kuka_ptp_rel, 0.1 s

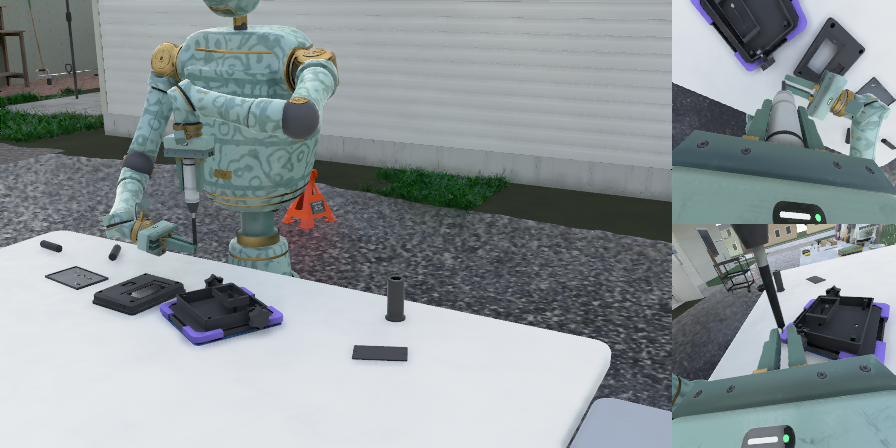R joints 26 11 -45 69 128 -74 -78, 374 72 121, -17 97 -19, 98 17 0, 11. L joints 79 29 -81 117 119 -121 143, 372 83 280, 1 0 -100, 26 -97 0, 34. Torso joints 408. Base. Camera 1780 1328 742, -82 -49 -29, -51 86 -1

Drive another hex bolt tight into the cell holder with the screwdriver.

R: PTP_REL {A1 -0.10, A2 0.63, A3 0.30, A4 0.14, A5 0.58, A6 -0.61, A7 -0.06}
L: PTP_REL {A1 0.71, A2 0.33, A3 0.18, A4 0.04, A5 0.94, A6 -0.20, A7 -0.60}
L: GRIP(0.0)
